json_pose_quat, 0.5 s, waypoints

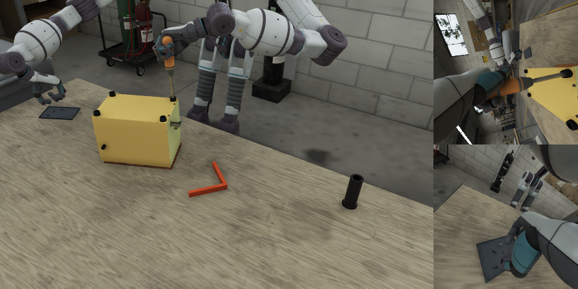R 701 -427 52, 0 0 -100, -92 39 0, 2, tips 24 42 134, 27 75 136, 8 54 93. L 705 147 363, 85 -22 -47, 24 97 -3, 0, tips 85 -117 98, 31 -39 87, 7 -40 73. Base. Camera 1609 871 856, -71 -39 -58, -48 88 0
{"right": {"position": [0.701, -0.427, 0.052], "rotation": [0.001, 0.551, -0.835, -0.002], "gripper": 0.002, "thumb": [0.024, 0.042, 0.134], "index": [0.027, 0.075, 0.136], "middle": [0.008, 0.054, 0.093]}, "left": {"position": [0.705, 0.147, 0.363], "rotation": [0.509, 0.093, 0.853, -0.075], "gripper": 0.000, "thumb": [0.085, -0.117, 0.098], "index": [0.031, -0.039, 0.087], "middle": [0.007, -0.040, 0.073]}, "base": [0.000, 0.000, 0.000]}

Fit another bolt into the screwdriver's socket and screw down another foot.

{"right": {"position": [0.702, -0.427, 0.052], "rotation": [-0.001, 0.550, -0.835, 0.003], "middle": [0.009, 0.055, 0.093]}, "left": {"position": [0.706, 0.147, 0.357], "rotation": [0.511, 0.094, 0.851, -0.075], "thumb": [0.084, -0.118, 0.099], "index": [0.031, -0.040, 0.082], "middle": [0.007, -0.046, 0.069]}}
